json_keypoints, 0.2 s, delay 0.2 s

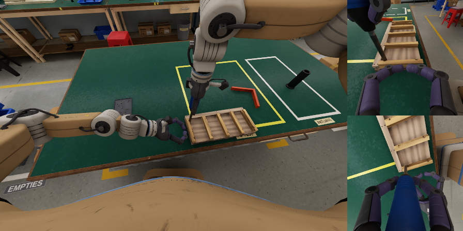R 380 -78 142, 1 0 -100, -98 18 -1, 24, tips 0 -20 146, 0 21 146. L 317 -55 50, 16 -87 -47, -98 -18 0, 4, tips 0 10 130, 0 -10 131. Base. Head 0 57. Camera 99 1 514, 54 0 -84, 0 -100 0
{"right": {"points": [379.1, -78.9, 262.3, 401.9, -82.3, 142.5, 358.2, -74.4, 142.2], "thumb": [0.0, -19.6, 145.8], "index": [0.0, 21.3, 146.4]}, "left": {"points": [298.3, 49.5, 106.3, 305.6, -56.9, 50.1, 329.1, -52.6, 50.1], "thumb": [0.0, 10.3, 129.9], "index": [0.0, -10.2, 130.7]}, "base": [0.0, 0.0, 0.000], "head": [0.001, 0.996]}

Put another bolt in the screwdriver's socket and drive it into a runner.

{"right": {"points": [379.4, -82.7, 258.1, 394.9, -82.8, 138.2, 365.5, -77.5, 138.1], "thumb": [0.0, 7.2, 131.9], "index": [0.0, -18.0, 124.8]}, "left": {"points": [298.2, 50.3, 107.2, 305.5, -56.1, 50.9, 329.0, -51.8, 51.0], "thumb": [0.0, 10.4, 129.9], "index": [0.0, -9.8, 130.6]}}
